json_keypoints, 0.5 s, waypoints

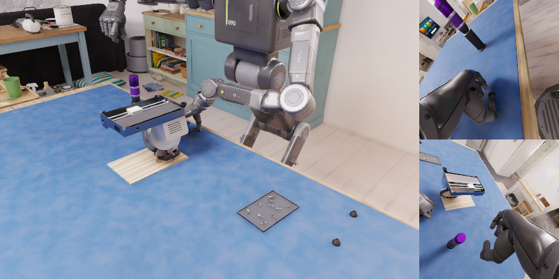R 399 -302 324, 0 1 -100, 82 58 0, 19, tips 17 23 107, 17 70 108, 6 44 74, -10 40 66, -21 39 60. L 295 -54 5, 0 1 -100, -50 87 0, 19, tips 17 -23 107, 17 -71 108, 6 -43 74, -10 -41 66, -21 -39 60. Base. Camera 1058 834 621, -62 -62 -49, -71 70 0
{"right": {"points": [399.8, -302.2, 444.4, 383.7, -312.7, 324.4, 415.3, -290.4, 324.4], "thumb": [17.2, 23.4, 106.6], "index": [16.8, 70.4, 107.8], "middle": [6.1, 43.5, 74.0], "ring": [-9.9, 40.3, 65.7], "little": [-21.4, 39.1, 59.7]}, "left": {"points": [294.8, -54.4, 124.6, 285.5, -37.0, 4.6, 304.9, -70.6, 4.5], "thumb": [16.9, -23.1, 106.7], "index": [16.7, -70.7, 107.8], "middle": [6.0, -43.3, 74.0], "ring": [-10.2, -40.5, 66.2], "little": [-21.3, -38.9, 59.7]}, "base": [0.0, 0.0, 0.000]}

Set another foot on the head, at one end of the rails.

{"right": {"points": [399.9, -301.9, 444.4, 383.5, -312.6, 324.4, 415.5, -290.0, 324.4], "thumb": [17.1, 23.2, 106.6], "index": [16.5, 70.5, 107.7], "middle": [6.2, 43.6, 73.8], "ring": [-9.9, 40.5, 65.7], "little": [-21.3, 39.4, 59.0]}, "left": {"points": [294.3, -54.3, 113.6, 285.0, -36.6, -6.3, 304.6, -70.5, -6.4], "thumb": [17.4, -23.6, 106.3], "index": [16.9, -71.3, 107.5], "ring": [-10.3, -40.6, 66.3], "little": [-20.6, -38.8, 59.2]}, "base": [0.0, -0.2, 0.000]}
